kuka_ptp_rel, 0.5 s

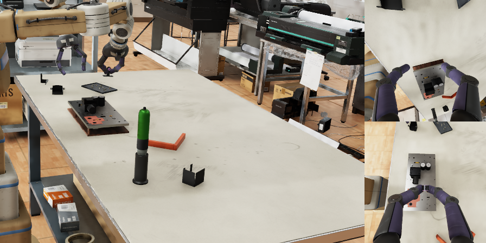R joints 98 17 -92 74 -59 23 157, 479 -22 980, 2 59 -81, 100 -4 0, 2, tips 0 -10 145, 0 8 146. L joints 111 52 -118 102 -58 10 -47, 437 311 902, 17 -24 -96, 97 -13 20, 68, tips 0 43 146, 0 -42 147. Torso joints 475. Base. Camera -152 -1813 1457, 44 83 -33, 89 -44 8

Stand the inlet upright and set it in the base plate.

R: PTP_REL {A1 -6.06, A2 2.43, A3 -0.12, A4 0.92, A5 4.31, A6 -3.11, A7 -3.20}
R: GRIP(0.0)
L: GRIP(68.0)
